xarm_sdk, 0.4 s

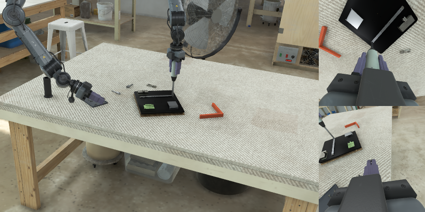R 480 -140 869, 63 63 -45, 71 -71 0, 2. L 514 313 940, 0 1 -100, -100 0 0, 35. Base. Camera 1841 -1016 1663, -65 61 -45, 66 75 6
right.set_servo_cartesian([479.7, -140.2, 869.3, -179.5, -63.0, 44.6])
right.set_gripper_position(14)
left.set_servo_cartesian([514.3, 312.9, 940.0, -179.9, 0.4, -90.0])
left.set_gripper_position(315)
base.move(0.0, 0.0, 0.0)

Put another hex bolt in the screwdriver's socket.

right.set_servo_cartesian([479.2, -140.2, 869.1, -179.5, -62.8, 44.6])
right.set_gripper_position(0)
left.set_servo_cartesian([513.3, 312.9, 940.0, -179.8, 0.5, -90.1])
left.set_gripper_position(4)
